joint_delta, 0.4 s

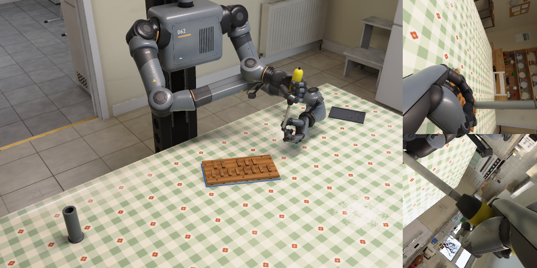R joints 48 19 -57 98 -16 -49 -29, 652 111 274, 99 -14 -6, 13 98 -16, 0, tips 38 58 105, 24 36 71, 6 36 70, -12 32 64. L joints 17 12 7 84 91 -79 47, 582 95 110, -26 -93 24, -79 35 50, 0, tips 18 -41 107, 24 -52 108, 6 -44 68, -13 -41 61. Torso joints 598. Base. Camera 1553 -824 950, -72 43 -55, 52 86 -2

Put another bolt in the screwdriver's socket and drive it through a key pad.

R510498495499513487489500t499504498i500507486m502510488r500512490 L499500500501500500500500t501499500i500503498m500500499r500500500 B500500500
